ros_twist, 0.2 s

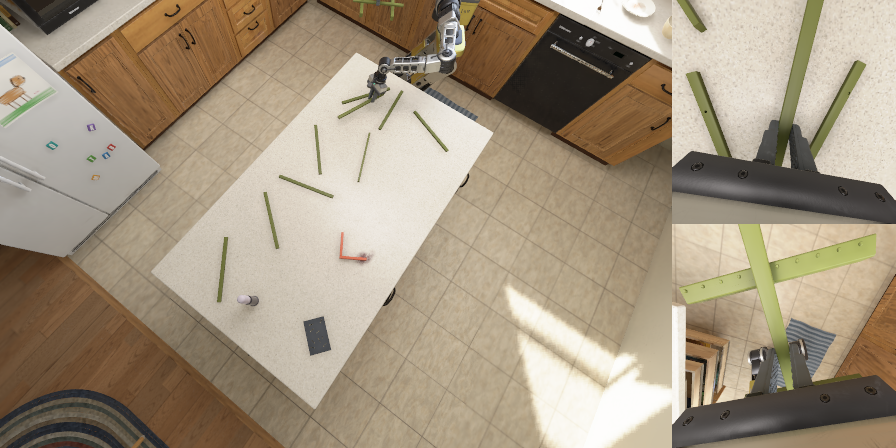R 400 -102 153, 0 -1 -100, 0 -100 1, 17. L 394 546 67, 15 12 -98, 63 -78 0, 17. Base. Camera 540 1716 1364, -1 -30 -95, -100 -9 4

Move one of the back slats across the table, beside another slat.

right_twist: {linear: {x: 0.000, y: 0.000, z: 0.000}, angular: {x: 0.00, y: 0.00, z: 0.00}}
right_gripper: {position: 0.000}
left_twist: {linear: {x: 0.073, y: -0.001, z: -0.064}, angular: {x: -0.04, y: -0.01, z: -0.55}}
left_gripper: {position: 0.000}
cmd_vel: {linear: {x: 0.000, y: 0.000}, angular: {z: 0.00}}
